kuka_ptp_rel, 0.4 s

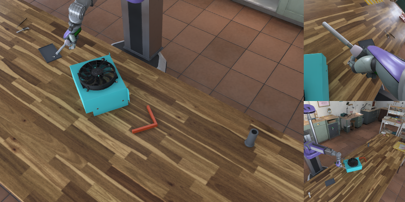R joints -19 90 102 -16 -84 94, 648 172 162, 0 38 -93, 30 -88 -36, 0, tips 35 64 102, 19 32 74, 5 29 74, -9 26 68, -20 28 64. Torso joints 650. Base. Camera 1497 1298 1344, -52 -37 -77, -59 81 0

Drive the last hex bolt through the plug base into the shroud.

PTP_REL {A1 4.01, A2 -1.73, A3 -8.4, A4 8.64, A5 1.77, A6 9.85}
